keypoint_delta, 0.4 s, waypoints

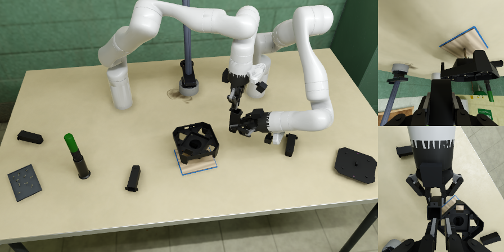R 162 810 876, 1 100 0, -47 1 -88, 12. L 182 933 882, -76 50 41, -47 0 -88, 29. Camera 1121, 0 73 68, 100 1 0

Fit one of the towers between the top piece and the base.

R500538500500501499500501499 L500500500514500525486500475
